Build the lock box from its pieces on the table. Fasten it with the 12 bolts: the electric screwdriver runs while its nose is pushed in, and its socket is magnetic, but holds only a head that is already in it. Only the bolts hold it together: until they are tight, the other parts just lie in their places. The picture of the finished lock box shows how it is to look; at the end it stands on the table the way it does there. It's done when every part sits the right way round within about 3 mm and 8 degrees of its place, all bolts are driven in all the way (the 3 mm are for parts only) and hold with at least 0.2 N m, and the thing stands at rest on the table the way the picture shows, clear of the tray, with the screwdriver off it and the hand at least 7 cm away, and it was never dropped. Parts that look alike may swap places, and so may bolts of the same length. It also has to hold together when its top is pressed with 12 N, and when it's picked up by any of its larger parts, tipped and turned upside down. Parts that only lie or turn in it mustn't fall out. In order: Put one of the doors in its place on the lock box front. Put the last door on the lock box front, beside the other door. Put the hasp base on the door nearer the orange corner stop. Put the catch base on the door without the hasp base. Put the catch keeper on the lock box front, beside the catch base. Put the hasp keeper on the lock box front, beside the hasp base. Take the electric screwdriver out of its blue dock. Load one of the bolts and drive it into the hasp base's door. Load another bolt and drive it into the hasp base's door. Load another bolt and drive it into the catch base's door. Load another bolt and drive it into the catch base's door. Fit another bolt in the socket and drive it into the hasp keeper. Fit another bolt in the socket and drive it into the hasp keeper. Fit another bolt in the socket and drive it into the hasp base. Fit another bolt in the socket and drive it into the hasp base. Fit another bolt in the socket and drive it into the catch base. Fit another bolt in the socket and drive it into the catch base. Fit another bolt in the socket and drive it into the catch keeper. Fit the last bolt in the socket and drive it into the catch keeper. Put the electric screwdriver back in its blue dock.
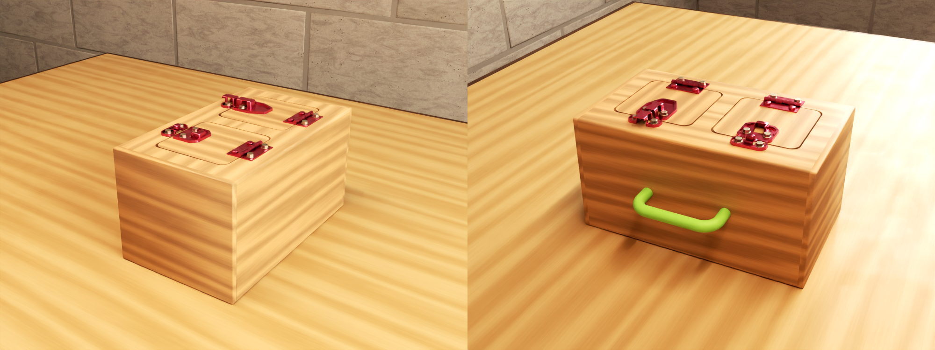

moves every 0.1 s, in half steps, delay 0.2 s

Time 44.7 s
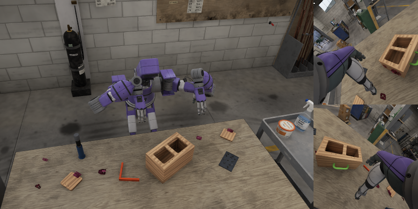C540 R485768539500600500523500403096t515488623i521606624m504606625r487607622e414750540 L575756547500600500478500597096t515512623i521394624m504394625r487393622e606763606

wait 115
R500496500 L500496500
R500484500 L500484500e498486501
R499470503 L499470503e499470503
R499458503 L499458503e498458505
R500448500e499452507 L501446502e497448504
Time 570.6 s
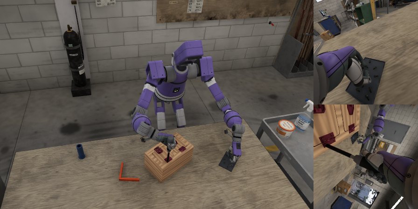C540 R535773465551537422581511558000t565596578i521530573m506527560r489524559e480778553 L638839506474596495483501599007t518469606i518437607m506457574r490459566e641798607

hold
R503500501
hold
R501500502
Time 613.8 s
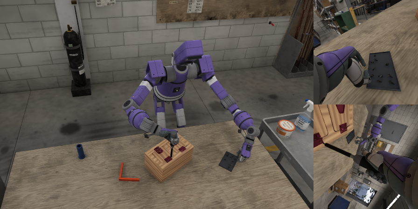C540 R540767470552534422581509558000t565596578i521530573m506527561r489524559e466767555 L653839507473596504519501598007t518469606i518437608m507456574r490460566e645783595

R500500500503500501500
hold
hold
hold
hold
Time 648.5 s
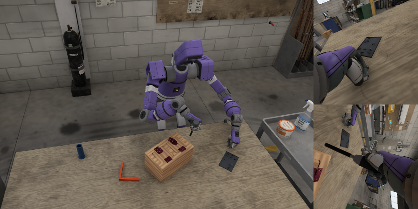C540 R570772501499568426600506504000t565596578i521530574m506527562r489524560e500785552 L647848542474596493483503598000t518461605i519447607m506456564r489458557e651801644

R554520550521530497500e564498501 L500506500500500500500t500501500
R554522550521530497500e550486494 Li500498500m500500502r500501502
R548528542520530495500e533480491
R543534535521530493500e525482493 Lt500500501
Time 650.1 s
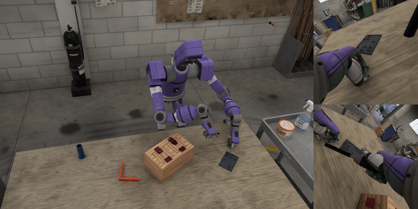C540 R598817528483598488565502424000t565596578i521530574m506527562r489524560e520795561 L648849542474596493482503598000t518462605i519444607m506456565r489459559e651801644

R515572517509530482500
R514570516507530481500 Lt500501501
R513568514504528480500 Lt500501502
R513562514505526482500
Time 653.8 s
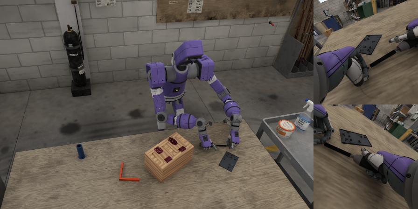C540 R605851535509600502526500403000t565596578i521530574m505527562r489524560e523811584 L648849542474596493482503598000t518462605i519444607m506456565r489459559e651801644

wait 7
Lt499501501
hold
hold
hold
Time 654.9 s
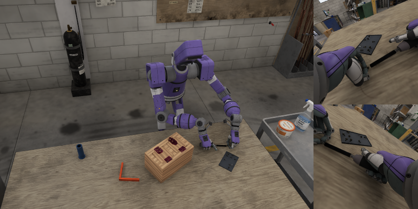C540 R605851535510600502526500403000t565596578i521530574m505527562r489524560e523811584 L648849542474596493482503598000t518462606i519444607m506456565r489459559e651801644

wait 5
Ri500501498r500502498
R502500499i500502498m500502500r500502500
R503500501i501502497m500503499e499496489
R505498502i501501496m500503497r500503498 Lt500501502
R504498500i501501495m500503497e500492485
R504500500i500498492m499503496r500502490
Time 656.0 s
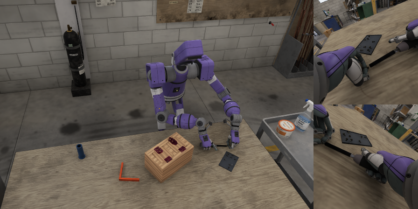C540 R606851536509600502526500403000t565596578i521531575m506528563r489525562e523811583 L647849542474596493482503598000t518462606i519444607m506456565r489459559e651801644

R503500501
R503498501 Lt499501501
hold
R504500500e503496492
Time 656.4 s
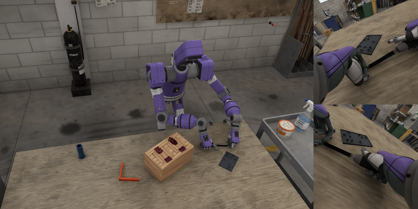C540 R606851536510600502526500403000t565596578i521530572m506527561r489524559e523810582 L648849542474596493482503598000t518462606i519444607m506456565r489459559e651801644

R507500501 Li499500501m500501506r501501505
R508500498e504492489 Lt500497501i500504501m500501509r501501508
R508500498
R506500499499500503500 Lt500500499i500501499r500500503
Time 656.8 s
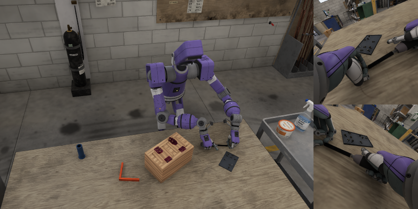C540 R608851536510600502526500403000t565596578i521530572m506527561r489524559e524809580 L648849542474596493482503598000t518461606i519445608m506457570r490460563e651801644

R506498504e503496492 Lt500497498i500503497m500499500r500500499
R509500505 Lt500496498i501504497m500500498
R512500501e508488485 Lr500500498
R514500502 Lm500500498
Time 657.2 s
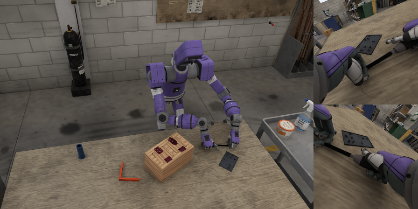C540 R609851536509600502526499403000t565596578i521530572m506527561r489524559e524808579 L648849542474596493482503598000t518460605i519446607m506456573r490460565e651801644

R513500505e509488487 Lr500500499
R512500508
R509498505e507488486 Lt501498499
R505498502 Lt500499500i500502499
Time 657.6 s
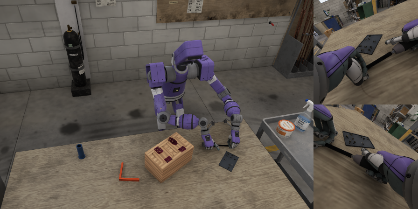C540 R610851536510600502525499403000t565596578i521530572m505527561r488524559e525806576 L648849542474596493482503598000t517459605i519446608m506456571r490460564e651801644

R501498502 Lt500501500i500500499
R496498502m500504498 Li500499500
R489500501 Lt500502500i500498500
R486498498 Lt501503500i500498500
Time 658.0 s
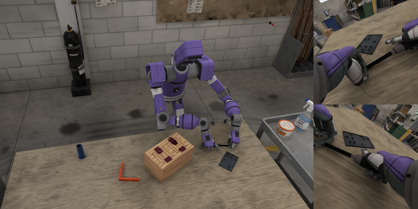C540 R609851536509600502526499403000t565596578i521530572m506527561r488524559e524806575 L648849542474596493482503598000t516460605i519445608m506456571r490460564e651801644

R480496496 Lt501504500i500496500
R480496496 L498502501t500504501
R483496497 Li500496501
R488496499
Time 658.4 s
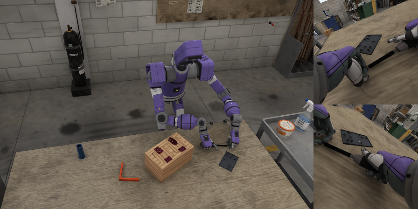C540 R606851536509600502526499403000t565596578i521530572m506527561r489524559e520806574 L648849542474596493482503598000t518463604i519442607m506456571r490460564e651801644

Lt500502501
R500498500 Li499499501
hold
hold
hold
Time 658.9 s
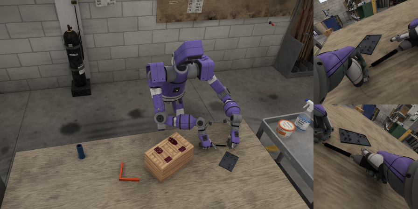C540 R604850535508600502526499403000t565596578i521530572m506527561r489524559e519807574 L647849542474596493482503598001t517464605i518440608m506456571r490460564e651801644

hold
Lt499502502
Li500500501
hold
Lt499501501
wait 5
Li500501500
hold
hold
hold
Lt499500500i501500499
hold
hold
hold
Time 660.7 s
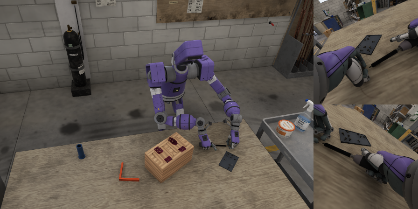C540 R604850535508600502526499403000t565596578i521530572m506527561r489524559e519807574 L647849542474596493482503598000t517464605i519441608m506456571r490460564e651801644

Li499500501
hold
hold
Lt499501501
hold
hold
hold
Li500499500
hold
hold
hold
Lt499500501
hold
hold
hold
hold
hold
Lt499500501
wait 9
Lt499503501i500497500m500500501r500500501
R497496499 L500500500t499505501i499497500m500500502
R492492497 L502496499r500500502
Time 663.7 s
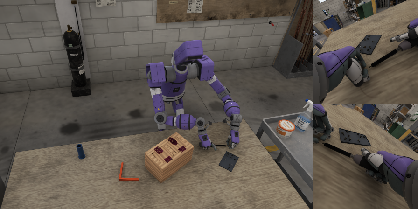C540 R604850535508600502526499403000t565596578i521530572m506527561r489524559e519807574 L647849543474596493482502598000t517464606i519441608m506456571r490460564e651801644

R487484495501496502500 L501488497t500505502m500500502
R482476491500492504500 L502478495499504498500t500503501
R479468483497486508500e480482472 L505466487500510496500t501501500
R476462478497480512500 L509460476502514495500
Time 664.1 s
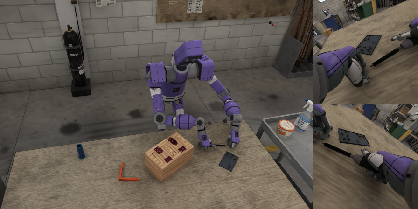C540 R602848535507600502528500404000t565596578i521530572m506527561r489524559e517806573 L648847542474596493482502598007t517469607i518438608m507456574r490460566e652800644

R475458474496476515500 L511456466503520492500
R477454473495472518500 L512452459501524488500
R476452472493470519500 L513448452500528487500
R476452472491470518500 L514448449500530487500
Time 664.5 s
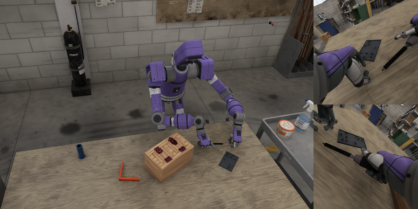C540 R596840530497600499543500410000t565596578i521530572m506527561r489524559e512800565 L650838537479598497495502600007t517469607i518438608m507457574r490460566e656796635

R477452473491470518500 L514448449500530487500
R476450476491470518500 L514448449498530486500
R479448479490472516500e480460467 L515450451498530486500
R481448478487472515500 L516450453499528487500
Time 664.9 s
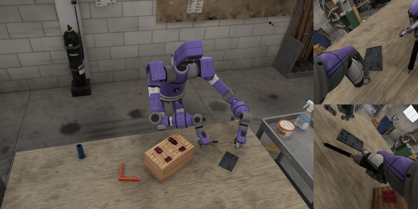C540 R591830523485598490562501422000t565596578i521530572m506527561r489524559e508793558 L653827526489599501517501598007t517469607i518438608m507457574r490460566e657789620

R484446481487470515500 L512458459498524490500
R483446483487470515500 L510466469498520490500
R483446483486470513500 L506476480497514493500
R483444483485470511500 L505484487498508496500
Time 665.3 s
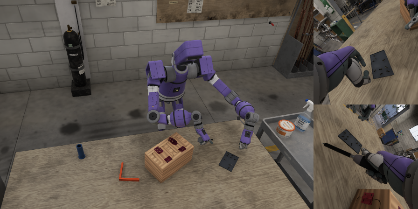C540 R587819519477594476578502437000t565596578i521530572m506527561r489524559e504785552 L656818516498600501537500593007t517469607i518438608m507457574r490460566e656782608

R481444482485470509500 L501492493499504498500
R481444482483470510500
R482446484483472510500 L500500500
R482444484482472508500e465460486
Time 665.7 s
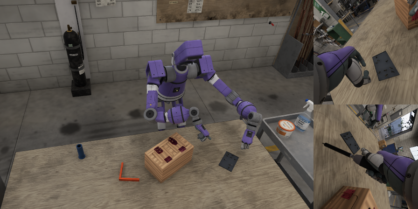C540 R583807514477588459590503456000t565596578i521530572m506527561r489524559e498778548 L657815514501600500542500591007t517469607i518438608m507457574r490460566e655780605

R482446484483470506500
R479446483483470506500
R479446483483472506500
R479446483482472504500
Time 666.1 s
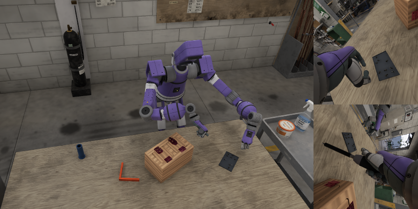C540 R579795510483580442597505477000t565596578i521530572m506527561r489524559e490770546 L657815514501600500542500591007t517469607i518438608m507457574r490460566e656781605

R481446482481470502500
R480446481481470502500
R478446481482470499500
R478448481482470499500
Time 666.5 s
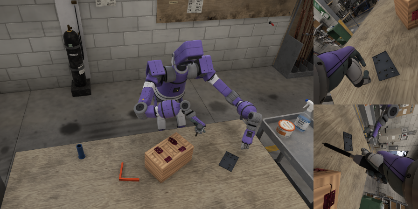C540 R575783506495569428600506498000t565596578i521530572m506527561r489524559e481764547 L657815514501600500542500591007t517469607i518438608m507457574r490460566e656781605

R477448480481470498500
R477452480481470498500
R473458475480470496500
R469468472482470495500
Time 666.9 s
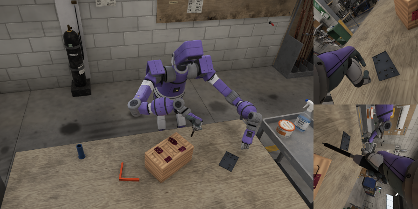C540 R571771501513558420598506520000t565596578i521530572m506527561r489524559e471759549 L657815514500600500542500591007t517469607i518438608m507457574r490460566e656781605

R464478466482470495500
R463488462483470492500
R462500460485474492500
R463506462486476493500
